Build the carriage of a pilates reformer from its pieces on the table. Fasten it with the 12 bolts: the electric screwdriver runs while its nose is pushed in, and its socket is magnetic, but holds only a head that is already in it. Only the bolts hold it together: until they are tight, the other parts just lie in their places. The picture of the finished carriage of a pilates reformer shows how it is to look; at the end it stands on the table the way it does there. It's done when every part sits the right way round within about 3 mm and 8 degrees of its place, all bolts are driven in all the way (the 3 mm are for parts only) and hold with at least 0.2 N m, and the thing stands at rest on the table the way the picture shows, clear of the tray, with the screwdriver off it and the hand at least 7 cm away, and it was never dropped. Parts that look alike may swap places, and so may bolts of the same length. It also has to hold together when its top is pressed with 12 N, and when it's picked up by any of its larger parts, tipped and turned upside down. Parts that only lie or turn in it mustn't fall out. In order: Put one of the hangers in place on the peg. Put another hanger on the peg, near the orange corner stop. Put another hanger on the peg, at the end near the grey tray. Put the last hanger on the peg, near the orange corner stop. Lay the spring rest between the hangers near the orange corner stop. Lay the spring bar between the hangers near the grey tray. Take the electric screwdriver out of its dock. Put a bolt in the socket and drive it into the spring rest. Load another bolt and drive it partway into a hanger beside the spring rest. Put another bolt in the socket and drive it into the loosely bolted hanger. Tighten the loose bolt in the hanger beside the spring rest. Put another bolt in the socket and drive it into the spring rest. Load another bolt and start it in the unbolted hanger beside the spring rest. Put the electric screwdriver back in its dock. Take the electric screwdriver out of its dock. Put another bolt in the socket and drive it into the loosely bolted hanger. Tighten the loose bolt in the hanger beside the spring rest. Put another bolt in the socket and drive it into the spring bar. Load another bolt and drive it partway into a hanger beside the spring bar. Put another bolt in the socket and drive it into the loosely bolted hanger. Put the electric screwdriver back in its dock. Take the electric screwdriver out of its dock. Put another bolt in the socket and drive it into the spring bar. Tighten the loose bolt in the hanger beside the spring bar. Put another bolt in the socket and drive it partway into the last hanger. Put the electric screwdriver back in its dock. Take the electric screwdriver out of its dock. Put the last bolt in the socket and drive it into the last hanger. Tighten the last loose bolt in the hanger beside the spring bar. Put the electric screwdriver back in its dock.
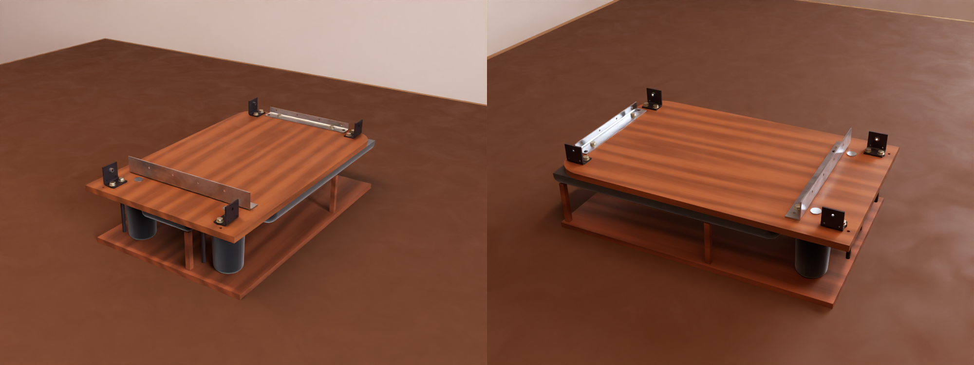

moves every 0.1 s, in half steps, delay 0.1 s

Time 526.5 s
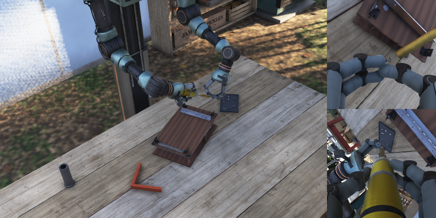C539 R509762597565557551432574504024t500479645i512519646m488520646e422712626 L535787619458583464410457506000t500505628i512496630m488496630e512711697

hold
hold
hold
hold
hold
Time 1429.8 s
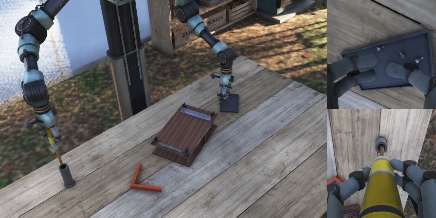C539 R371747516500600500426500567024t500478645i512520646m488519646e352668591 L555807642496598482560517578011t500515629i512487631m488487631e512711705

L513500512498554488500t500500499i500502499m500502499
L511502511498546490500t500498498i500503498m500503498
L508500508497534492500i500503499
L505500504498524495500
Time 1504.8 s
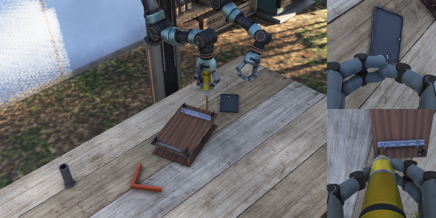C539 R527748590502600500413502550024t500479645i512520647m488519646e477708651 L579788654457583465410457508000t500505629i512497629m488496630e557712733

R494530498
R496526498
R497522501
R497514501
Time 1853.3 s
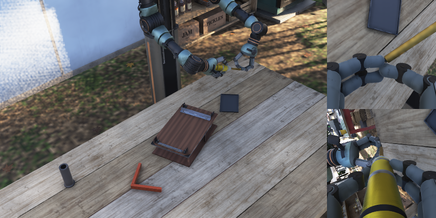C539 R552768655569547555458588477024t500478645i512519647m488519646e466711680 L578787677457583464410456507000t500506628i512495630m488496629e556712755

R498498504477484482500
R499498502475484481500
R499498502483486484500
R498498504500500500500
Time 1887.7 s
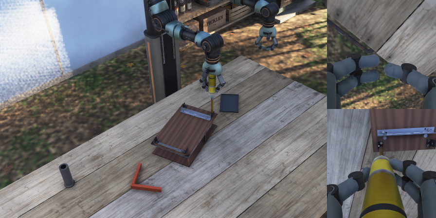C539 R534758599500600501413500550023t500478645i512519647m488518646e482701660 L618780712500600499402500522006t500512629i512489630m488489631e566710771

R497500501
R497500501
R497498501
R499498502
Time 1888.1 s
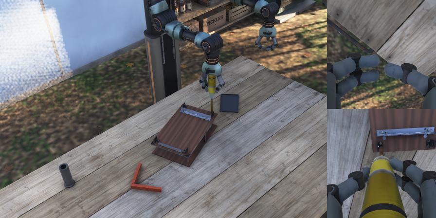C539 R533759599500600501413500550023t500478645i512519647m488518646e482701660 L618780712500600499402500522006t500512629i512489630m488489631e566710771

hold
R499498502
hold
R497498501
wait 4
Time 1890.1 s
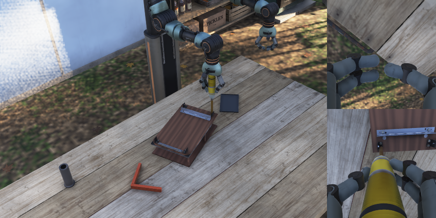C539 R533759599500600501413500550023t500478645i512519647m488518646e482701659 L618780712500600499402500522006t500512629i512489630m488489631e566710771

hold
hold
hold
hold
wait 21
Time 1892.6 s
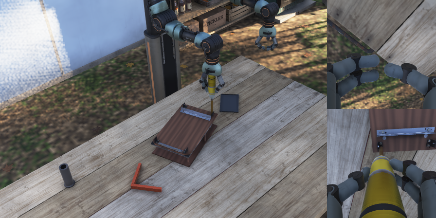C539 R533759599500600501413500550023t500478645i512519647m488518646e482701659 L618780712500600499402500522006t500512629i512489630m488489631e566710771

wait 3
R497500501
R499502502
R499506502
R497510501
hold
hold
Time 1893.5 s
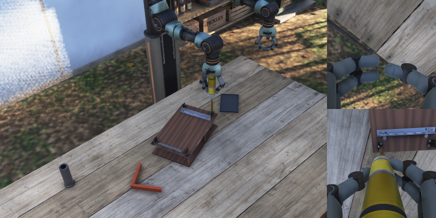C539 R533760599500600501413500550023t500478644i512519646m488518646e482701659 L618780712500600499402500522006t500512629i512489630m488489631e566710771

hold
hold
R497506503
hold
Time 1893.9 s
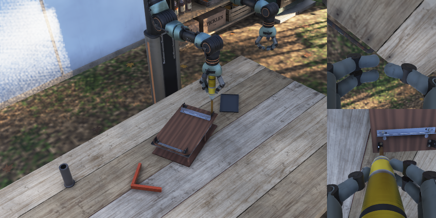C539 R533760598500600501413500550023t500478644i512519646m488518646e482701659 L618780712500600499402500522006t500512629i512489630m488489631e566710771

hold
hold
hold
R497506501
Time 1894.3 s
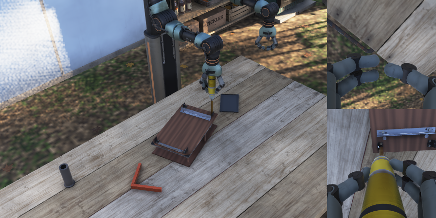C539 R533760599500600501413500550023t500478644i512519646m488518646e482701659 L618780712500600499402500522006t500512629i512489630m488489631e566710771

hold
R497504503
R497498503
R497494503
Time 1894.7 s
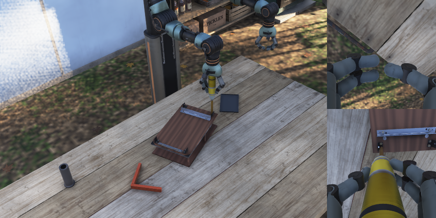C539 R533760599500600501413500550023t500478644i512519646m488518646e482701659 L618780712500600499402500522006t500512629i512489630m488489631e566710771

hold
hold
hold
hold
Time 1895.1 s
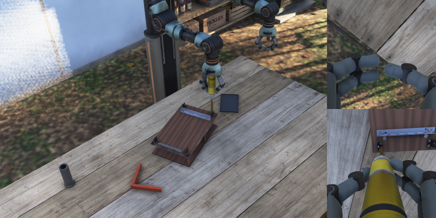C539 R533760599500600501413500550023t500478644i512519647m488518646e482701660 L618780712500600499402500522006t500512629i512489630m488489631e566710771

hold
hold
hold
hold
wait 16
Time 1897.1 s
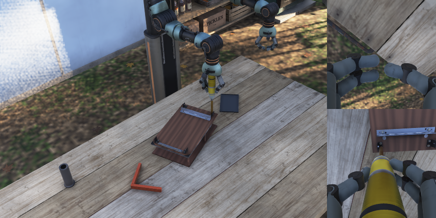C539 R533760599500600501413500550023t500478644i512519647m488518646e482701660 L618780712500600499402500522006t500512629i512489630m488489631e566710771

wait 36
R499500502
R499502502
R497506501
R497510501
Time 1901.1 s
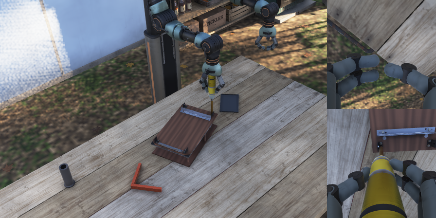C539 R533760599500600501413500550023t500478644i512519646m488518646e482701660 L618780712500600499402500522006t500512629i512489630m488489631e566710771

R497510501
R497510501
R497510501
R497510501
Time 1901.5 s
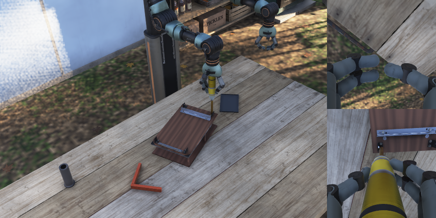C539 R534761599500600501413500550023t500478644i512519646m488518646e482701659 L618780712500600499402500522006t500512629i512489630m488489631e566710771

R497512503
R497514503
R497516503
hold
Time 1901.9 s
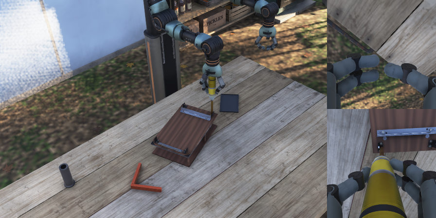C539 R534761599500600501413500550023t500479644i512519646m488518646e483700659 L618780712500600499402500522006t500512629i512489630m488489631e566710771

R495516502
hold
R495516502
hold
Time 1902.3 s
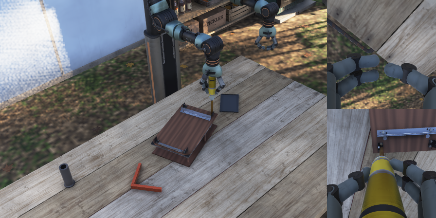C539 R534761599500600501413500550023t500479644i512519646m488518646e483700659 L618780712500600499402500522006t500512629i512489630m488489631e566710771

R497516503
hold
hold
R495516502
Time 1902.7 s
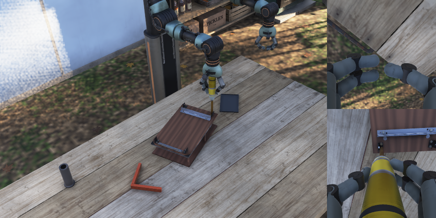C539 R534761598500600501413500549023t500479644i512520646m488519646e483700659 L618780712500600499402500522006t500512629i512489630m488489631e566710771

hold
R495518502
hold
R495516502
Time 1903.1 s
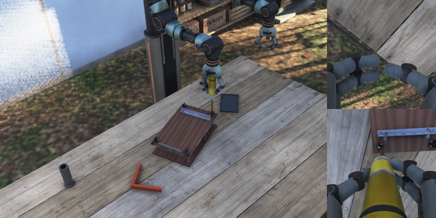C539 R534761598500600501413500550023t500479644i512520646m488519646e483700659 L618780712500600499402500522006t500512629i512489630m488489631e566710771

R495512502
R497508503
R497504503
R497500503
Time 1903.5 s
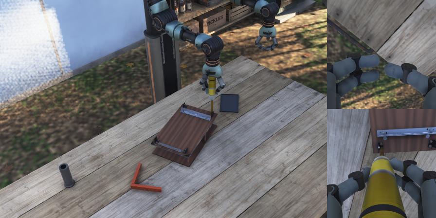C539 R534761598500600501413500550023t500479644i512520646m488518646e483700659 L618780712500600499402500522006t500512629i512489630m488489631e566710771

R497496503
R497494503
hold
hold
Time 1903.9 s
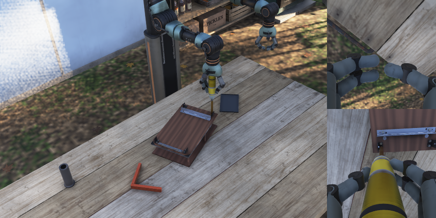C539 R534760598500600501413500550023t500478644i512520646m488518646e482701659 L618780712500600499402500522006t500512629i512489630m488489631e566710771

hold
hold
hold
hold
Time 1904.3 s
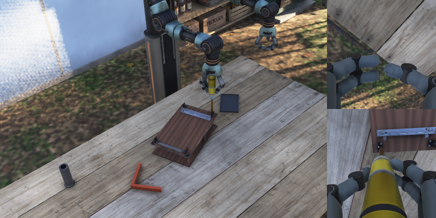C539 R534760599500600501413500550023t500478644i512519646m488518646e482701659 L618780712500600499402500522006t500512629i512489630m488489631e566710771

hold
hold
hold
hold
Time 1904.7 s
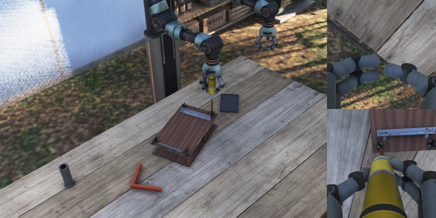C539 R534760599500600501413500550023t500478644i512519646m488518646e482701659 L618780712500600499402500522006t500512629i512489630m488489631e566710771

hold
hold
hold
hold
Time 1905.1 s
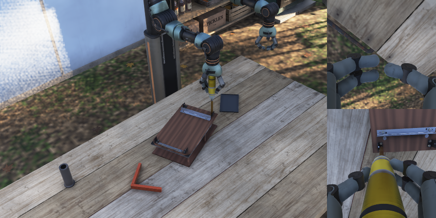C539 R534760599500600501413500550023t500478644i512519646m488518646e482701659 L618780712500600499402500522006t500512629i512489630m488489631e566710771

hold
hold
hold
hold
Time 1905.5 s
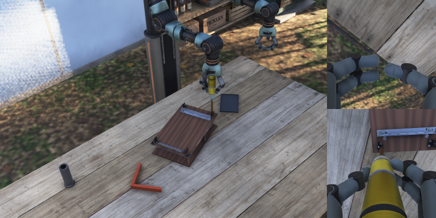C539 R534760599500600501413500550023t500478644i512519646m488518646e482701659 L618780712500600499402500522006t500512629i512489630m488489631e566710771

hold
hold
hold
hold
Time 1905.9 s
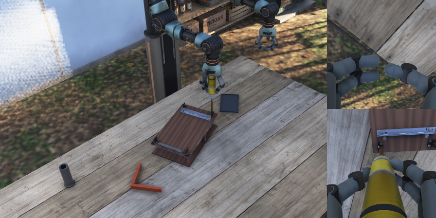C539 R534760599500600501413500550023t500478644i512519646m488518646e482701659 L618780712500600499402500522006t500512629i512489630m488489631e566710771

hold
hold
hold
hold
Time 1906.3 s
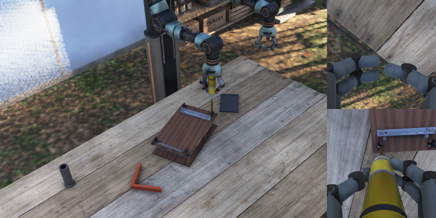C539 R534760599500600501413500550023t500478644i512519646m488518646e482701659 L618780712500600499402500522006t500512629i512489630m488489631e566710771

hold
hold
hold
hold
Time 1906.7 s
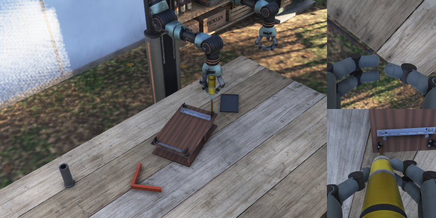C539 R534760599500600501413500550023t500478644i512519646m488518646e482701659 L618780712500600499402500522006t500512629i512489630m488489631e566710771

hold
hold
hold
hold
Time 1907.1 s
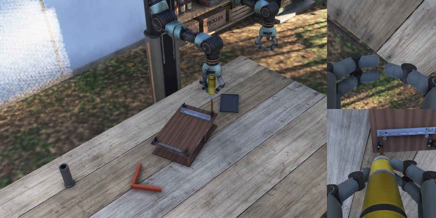C539 R534760599500600501413500550023t500478644i512519646m488518646e482701659 L618780712500600499402500522006t500512629i512489630m488489631e566710771

hold
hold
hold
R497498501
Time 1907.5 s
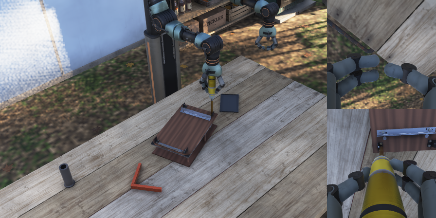C539 R534760599500600501413500550023t500478644i512519646m488518646e482701659 L618780712500600499402500522006t500512629i512489630m488489631e566710771

R497490501
R497482501
R497478501
R499474502
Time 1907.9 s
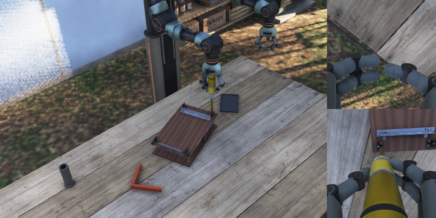C539 R533758598500600501413500550023t500478644i512520647m488518646e482701660 L618780712500600499402500522006t500512629i512489630m488489631e566710771

R498462504
R499454502
R498470499
hold
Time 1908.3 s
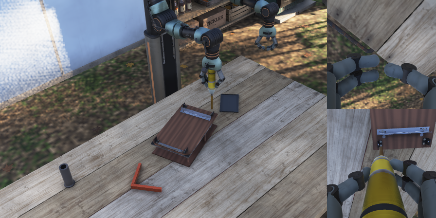C539 R533751599500600501413500550023t500478644i512520647m488518646e482701659 L618780712500600499402500522006t500512629i512489630m488489631e566710771

R498496499
hold
hold
hold
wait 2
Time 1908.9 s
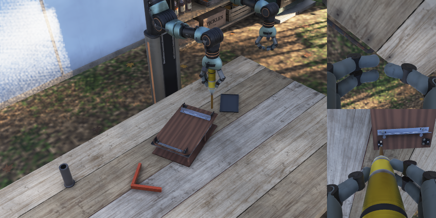C539 R533751598500600501413500550023t500478644i512520647m488518646e482701659 L618780712500600499402500522006t500512629i512489630m488489631e566710771

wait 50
R497496501
R494504498
R491512490
R490518487
R492518492
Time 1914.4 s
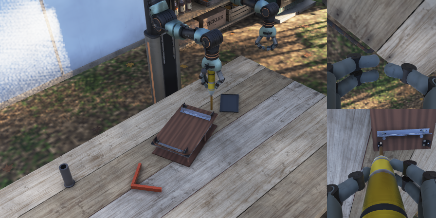C539 R532754597500600501413500550023t500478644i512520647m488518646e481700658 L618780712500600499402500522006t500512629i512489630m488489631e566710771

R494516498
R496512500
R497508501
hold
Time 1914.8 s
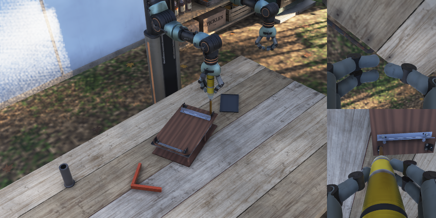C539 R532758596500600501413500550023t500478644i512520647m488518646e481700657 L618780712500600499402500522006t500512629i512489630m488489631e566710771

hold
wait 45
R497498501
R497500501
R499500502
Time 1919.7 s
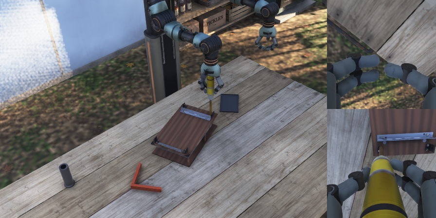C539 R532759596500600501413500550023t500478644i512520647m488518646e481700657 L618780712500600499402500522006t500512629i512489630m488489631e566710771

R499500502
hold
hold
hold
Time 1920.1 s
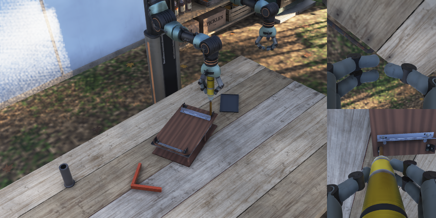C539 R532759596500600501413500550023t500478644i512520647m488518646e481700657 L618780712500600499402500522006t500512629i512489630m488489631e566710771

hold
hold
hold
hold
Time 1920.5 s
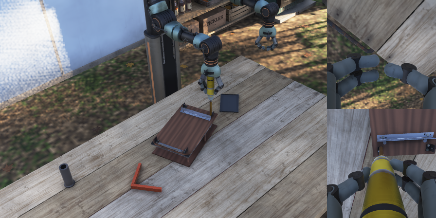C539 R532759596500600501413500550023t500478644i512520647m488518646e481700657 L618780712500600499402500522006t500512629i512489630m488489631e566710771

hold
hold
hold
hold
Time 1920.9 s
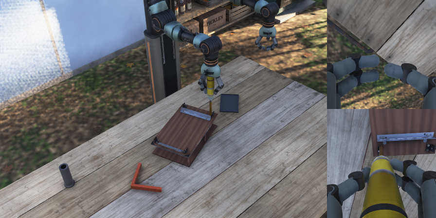C539 R532759596500600501413500550023t500478644i512520647m488518646e481700657 L618780712500600499402500522006t500512629i512489630m488489631e566710771

hold
hold
hold
hold
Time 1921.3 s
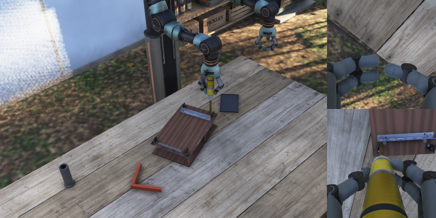C539 R532759596500600501413500550023t500478644i512520647m488518646e481700657 L618780712500600499402500522006t500512629i512489630m488489631e566710771

hold
hold
hold
hold
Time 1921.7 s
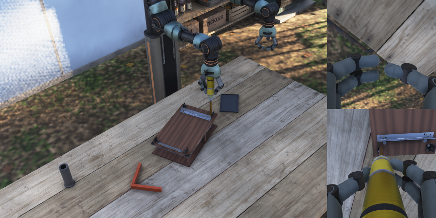C539 R532759596500600501413500550023t500478644i512520647m488518646e481700657 L618780712500600499402500522006t500512629i512489630m488489631e566710771

hold
hold
hold
hold
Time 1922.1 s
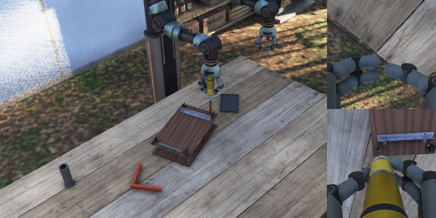C539 R532759596500600501413500550023t500478644i512520647m488518646e481700657 L618780712500600499402500522006t500512629i512489630m488489631e566710771

hold
hold
hold
hold
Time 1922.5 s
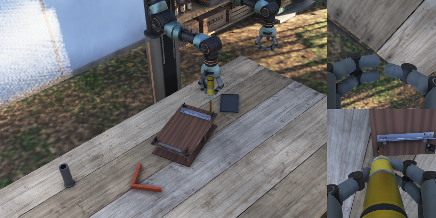C539 R532759596500600501413500550023t500478644i512520647m488518646e481700657 L618780712500600499402500522006t500512629i512489630m488489631e566710771

hold
hold
hold
hold
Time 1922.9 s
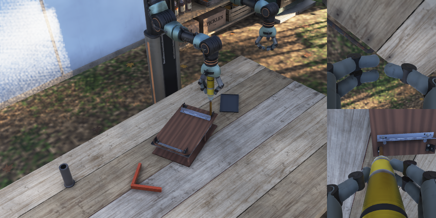C539 R532759596500600501413500550023t500478644i512520647m488518646e481700657 L618780712500600499402500522006t500512629i512489630m488489631e566710771

hold
hold
hold
hold
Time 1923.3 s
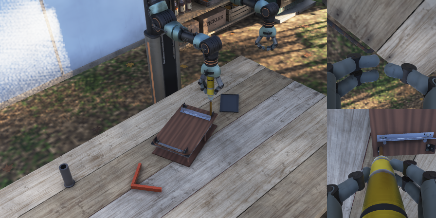C539 R532759596500600501413500550023t500478644i512520647m488518646e481700657 L618780712500600499402500522006t500512629i512489630m488489631e566710771

hold
hold
hold
hold
